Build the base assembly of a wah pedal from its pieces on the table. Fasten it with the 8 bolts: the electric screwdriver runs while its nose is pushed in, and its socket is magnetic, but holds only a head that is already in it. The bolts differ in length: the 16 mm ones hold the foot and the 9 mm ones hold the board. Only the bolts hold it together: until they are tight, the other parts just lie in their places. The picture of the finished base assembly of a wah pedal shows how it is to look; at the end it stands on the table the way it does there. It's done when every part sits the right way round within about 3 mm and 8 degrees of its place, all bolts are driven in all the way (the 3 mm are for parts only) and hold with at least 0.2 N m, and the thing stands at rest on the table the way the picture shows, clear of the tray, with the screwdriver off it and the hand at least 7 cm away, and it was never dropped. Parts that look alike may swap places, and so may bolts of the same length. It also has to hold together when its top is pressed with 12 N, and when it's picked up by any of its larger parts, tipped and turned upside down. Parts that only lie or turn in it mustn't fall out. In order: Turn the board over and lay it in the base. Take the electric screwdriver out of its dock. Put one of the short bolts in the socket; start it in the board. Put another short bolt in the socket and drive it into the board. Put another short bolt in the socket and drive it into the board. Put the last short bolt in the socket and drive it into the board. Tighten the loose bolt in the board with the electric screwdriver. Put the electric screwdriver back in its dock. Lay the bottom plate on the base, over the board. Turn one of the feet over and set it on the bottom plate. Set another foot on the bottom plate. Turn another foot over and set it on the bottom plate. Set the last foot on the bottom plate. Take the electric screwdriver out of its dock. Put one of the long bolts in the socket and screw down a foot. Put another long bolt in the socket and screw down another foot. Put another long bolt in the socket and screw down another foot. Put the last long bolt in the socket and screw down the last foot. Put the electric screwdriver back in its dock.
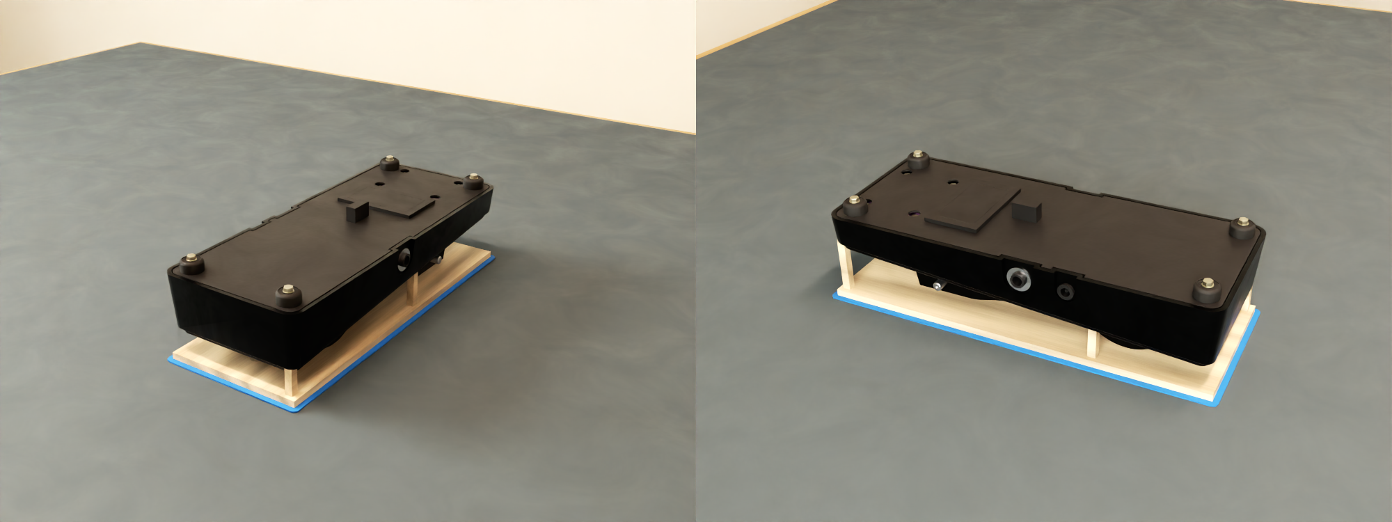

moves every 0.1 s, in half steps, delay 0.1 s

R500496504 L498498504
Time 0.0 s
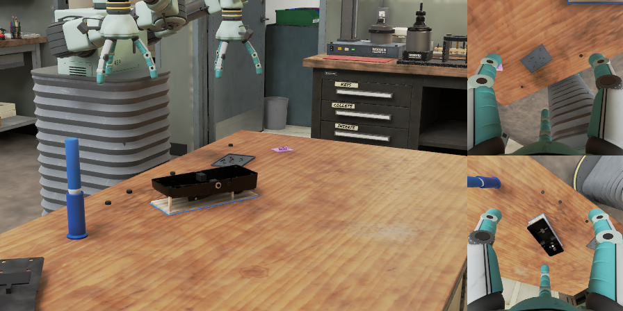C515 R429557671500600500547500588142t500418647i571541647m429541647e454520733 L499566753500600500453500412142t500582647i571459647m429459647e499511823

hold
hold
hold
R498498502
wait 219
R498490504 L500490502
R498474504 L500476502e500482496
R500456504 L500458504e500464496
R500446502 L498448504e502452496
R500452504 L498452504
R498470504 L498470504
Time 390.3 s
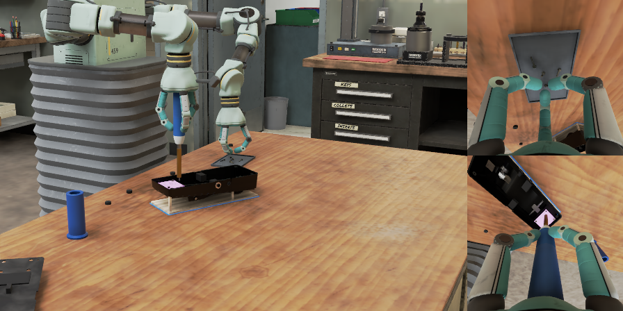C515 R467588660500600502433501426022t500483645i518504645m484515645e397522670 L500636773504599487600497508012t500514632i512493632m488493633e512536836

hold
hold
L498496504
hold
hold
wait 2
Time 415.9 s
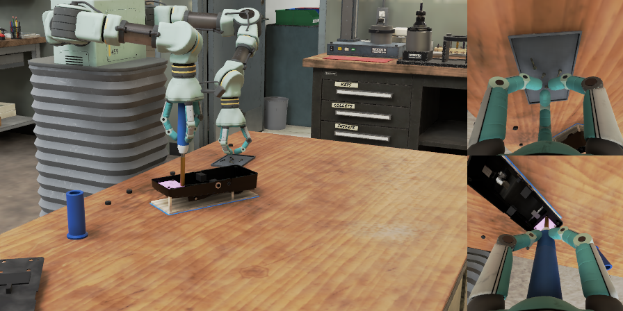C515 R470594660501600501433502426022t500485646i516506646m478512646e399525670 L500636773504599487600497508012t500514632i512493632m488493633e512537836

R494466501i468485476
R496458504
R498458506
R500470504500500502500
hold
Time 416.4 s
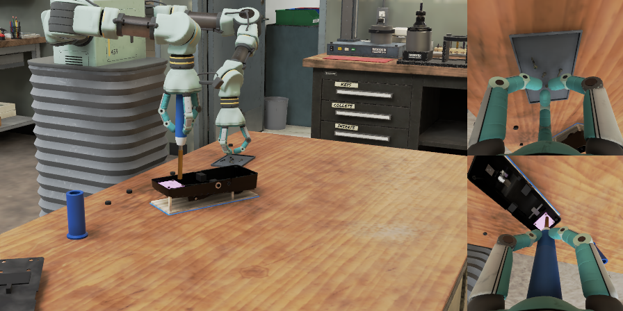C515 R469587660500600500433501426022t500485646i515506646m478512646e399521671 L500635773504599487600497508012t500514632i512493632m488493633e512536836

hold
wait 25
Rm530483480
hold
hold
hold
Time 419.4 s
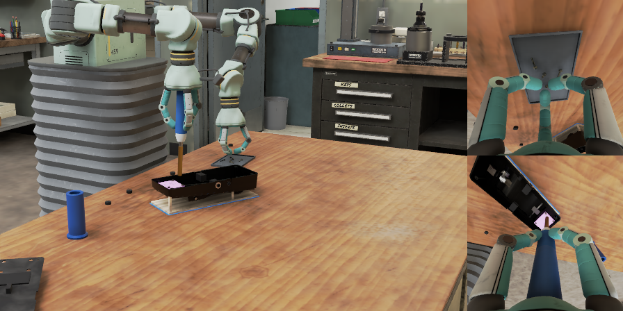C515 R469587660500600501433500426022t500485646i515506646m478512646e399521671 L500636773504599487600497508012t500514632i512493632m488493633e512536836

hold
hold
hold
hold
hold
hold
hold
hold
hold
hold
hold
hold
Ri468485475
hold
hold
hold
hold
hold
hold
hold
hold
hold
hold
hold
hold
hold
hold
hold
Ri468484475
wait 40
Rm531483480
hold
hold
hold
hold
hold
hold
hold
hold
hold
hold
hold
hold
hold
hold
hold
hold
hold
hold
hold
L498502504
L498506504500498500500
L498510504498498500500
L498512502
L498512502498498500500
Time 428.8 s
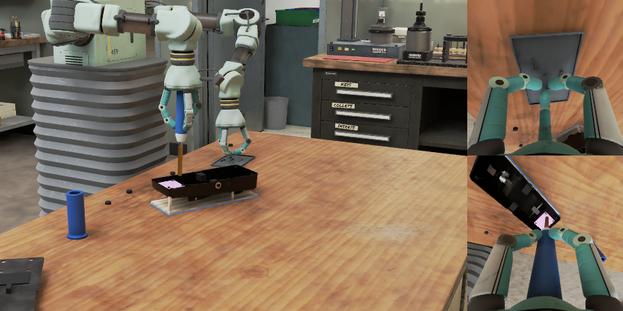C515 R469587660500600501433500426022t500485646i515506646m478512646e399521671 L500637773505599486600497509012t500514632i512493632m488493633e512538837

L498510502
L498508502
L498506502
L498506504
Rm531483479 L498506504
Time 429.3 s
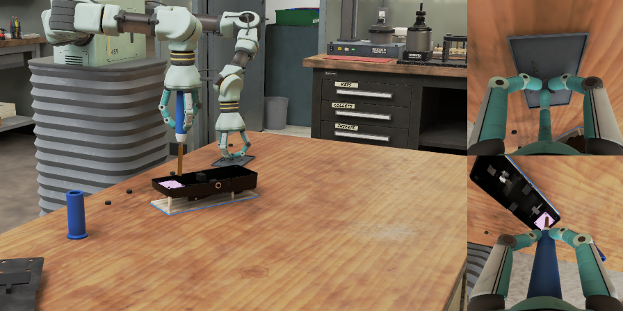C515 R469587660500600501433500426022t500485646i515506646m478512646e399521671 L499640773505599486599497510012t500514632i512493632m488493633e512540836

L500506504
L500506504
L500506502
L498504502
L498496502
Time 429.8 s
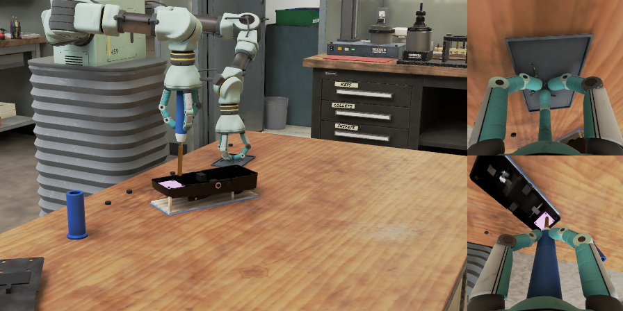C515 R469586660500600501433500426022t500485646i515506646m478512646e399521671 L499641773505599486599497510012t500514632i512493632m488493633e512541836

hold
Li501499502
hold
L500498504
hold
hold
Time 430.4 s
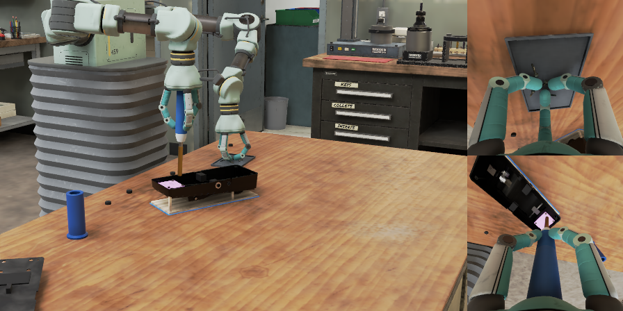C515 R469587660500600501433500426022t500485646i515506646m478512646e399521671 L499641773505599486599497510012t500514632i512493633m488493633e512541836

Li501500500
Lt500495500i496503500m505503500
hold
Lt500495500
Lt500495500i499500500m505503499
Lt500499499i498501498m502501498
L498500502t500498498i495503496m505503496
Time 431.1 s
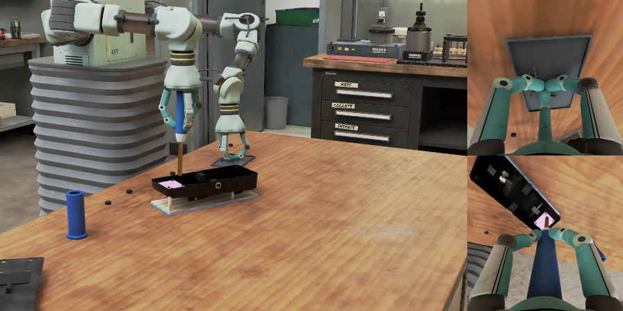C515 R469587660500600501433500426022t500485646i515506646m478512646e399521671 L499641773505599486599497510001t500508633i508495633m493496633e512541836

Lt500496497i493504496m506504495
L498498502t500496498
Lt500497499i495503498m505503498
L498492502m505503497
L498488502t500497498
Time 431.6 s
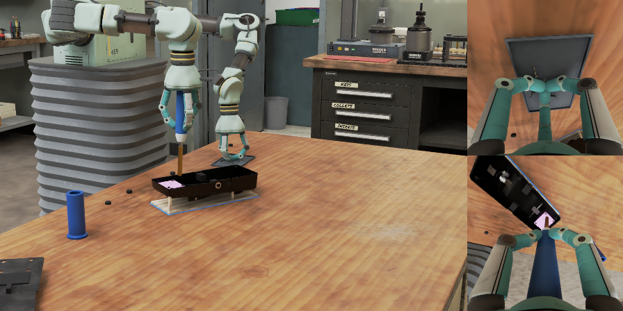C515 R469587660500600501433500426022t500485646i515506646m478512646e399521671 L499641773505599486599497510000t500508632i507496632m494496633e512541836

L498480502500498500500
L498476504
L498470504
L500472504500500500500
L500478502
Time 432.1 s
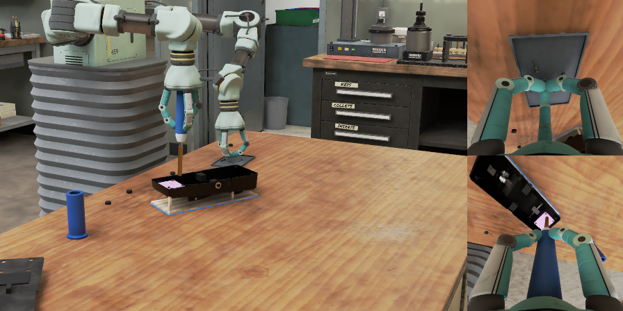C515 R469587660500600501433500426022t500485646i515506646m478512646e399521671 L499637773505599486599497510000t500508632i507496633m494496633e512537837

Rt500524484
hold
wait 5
Rt500524485
R498492504
R499482506500502500500 L498492502498504500500
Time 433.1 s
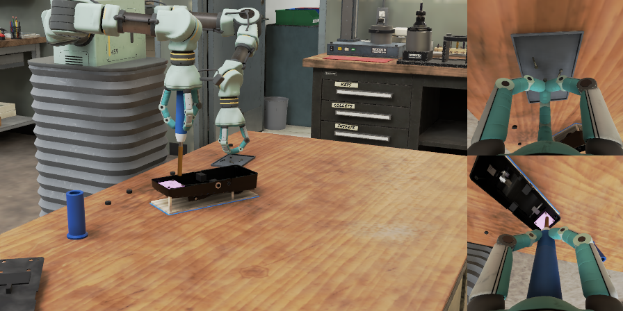C515 R469587660500600501433500426022t500485646i515506646m478512646e399521671 L499635773505599486599497510000t500508632i507496633m494496633e512537837

R503472514500506500500 L498488500496510500500
R509462531502518500500 L499482494492522497500
R518458554504532500500 L499480490488534495500
R528462579508550499500 L497478484483552493500
R534470597510564501500 L498480482479564490500
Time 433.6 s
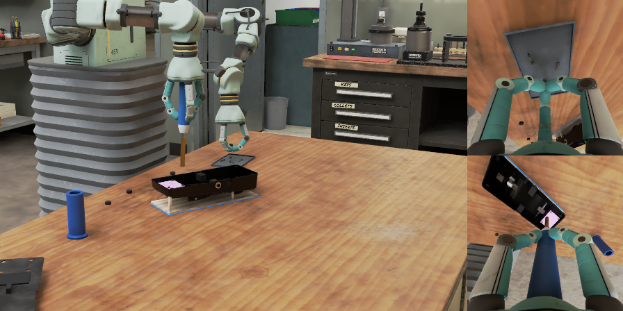C515 R472580667500600503422502438022t500485646i515506646m478512646e401518672 L499632771504598480600494492000t500508632i506496633m494496633e513536840

R541480614512572501500 L496482478475572486500
R544484620514578503500 L496484474471574482500
R546486624514580503500 L496486474470576477500
R546486622514580505500 L496484474470576475500
R544486622513580507500 L496484474470574471500
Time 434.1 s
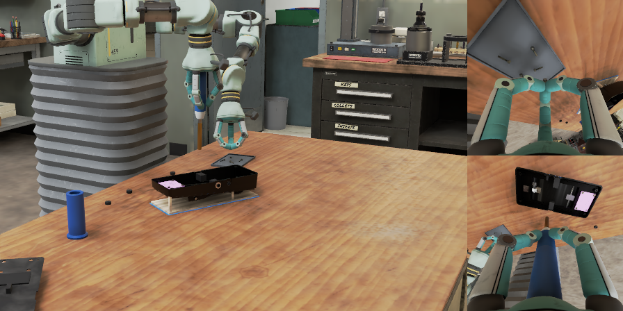C515 R482577692502599511401503490022t500485646i515506646m478512646e410520675 L499629764500592460579476444000t500508632i506496632m494496633e513540847

R544486620515580507500 L496484474468572469500
R544488620515580509500 L496486474469570465500
R542490616515576509500 L496484474467568463500
R537496605515568511500 L496486474467566459500
R531500589511556509500 L494486473465564457500
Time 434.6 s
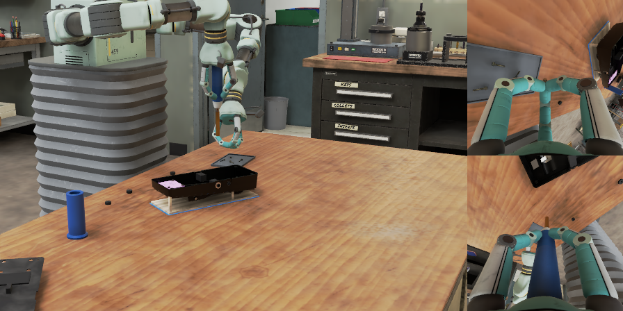C515 R491576717504598520411495545022t500486646i515506646m478512646e422524682 L498626757495581441532445423000t500508632i506496632m494496633e513543852

R521504564509538507500 L494486473466562453500
R513504539506524502500 L494484471466560451500
R504502518 L494484471466558449500
L495486469464556447500
L494486471462552445500
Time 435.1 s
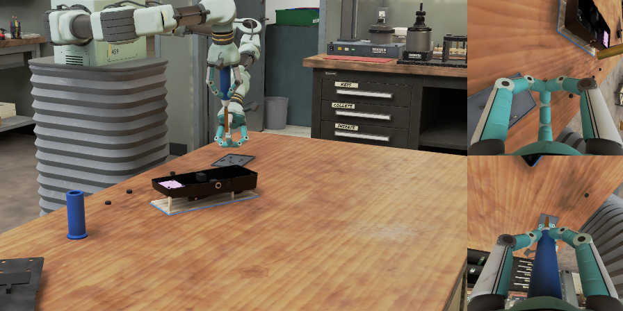C515 R495577726505597523421490561021t500486646i515506646m478512646e427527685 L498623751492566425475426438000t500508632i506496632m494496633e513547854

L494488471463550443500
L496486474463546441500e489548507
L496486472463542439500
L495486469465538441500
L495490469466532445500
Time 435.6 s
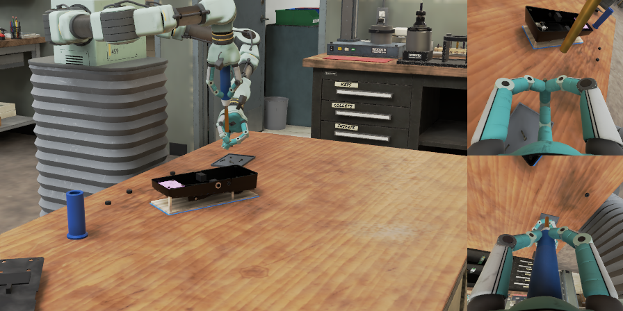C515 R495577726506597523421490561021t500486646i515506646m478512646e427527685 L497620744489548413428436474000t500508632i506496632m494496633e510558857

L495492469472524453500
L494498473479516466500
L494498477488510479500
Ri468485475 L495502484
L495500490
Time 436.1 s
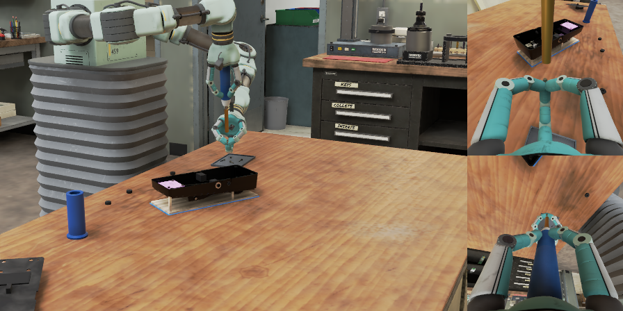C515 R495577726505597523421490561021t500486646i515506646m478512646e427527685 L496620738487538408412453493000t500508632i506496632m494496633e507568856

hold
L498496500498500500500
hold
hold
hold
